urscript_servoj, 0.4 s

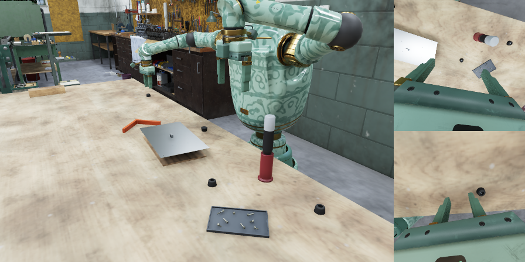R joints 53 91 -54 72 123 -93 0, 378 -673 847, 0 0 -100, 14 -99 0, 42. L joints 134 63 -101 107 154 -127 90, 461 328 1059, 0 0 -100, 0 100 0, 110. Torso joints 239. Base. Camera 959 1029 1251, -44 -82 -37, -88 48 -2
servoj([0.9203, 1.5856, -0.9369, 1.2588, 2.1409, -1.6230, 0.0065]) # right
rq_move(157) # right
servoj([2.3306, 1.0964, -1.7663, 1.8714, 2.6838, -2.2199, 1.5734]) # left
rq_move(0) # left
set_torso([0.239])
set_base([0.000, 0.000, 0.0000])

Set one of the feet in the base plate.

servoj([0.9557, 1.4576, -0.8894, 0.8746, 2.1031, -1.6834, -0.1237]) # right
